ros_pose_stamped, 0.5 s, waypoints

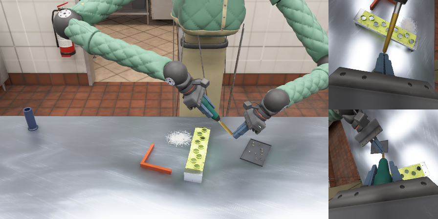R 681 -61 239, 1 65 -76, 93 -29 -24, 34. L 681 54 120, 1 -62 -79, -100 0 0, 2. Base. Camera 1617 -223 877, -83 -1 -56, -1 100 0
right_pose: {position: {x: 0.6813, y: -0.0606, z: 0.2388}, orientation: {x: -0.777, y: -0.523, z: -0.199, w: 0.286}}
right_gripper: {position: 0.0345}
left_pose: {position: {x: 0.6808, y: 0.0541, z: 0.1203}, orientation: {x: 0.669, y: -0.668, z: 0.232, w: 0.228}}
left_gripper: {position: 0.0017}
base: {forward: 0.0000, left: 0.0000, turn_left: 0.000}

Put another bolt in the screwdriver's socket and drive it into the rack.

right_pose: {position: {x: 0.6815, y: -0.0543, z: 0.2315}, orientation: {x: -0.792, y: -0.498, z: -0.193, w: 0.294}}
right_gripper: {position: 0.0000}
left_pose: {position: {x: 0.6807, y: 0.0542, z: 0.1201}, orientation: {x: 0.669, y: -0.668, z: 0.232, w: 0.229}}
left_gripper: {position: 0.0000}
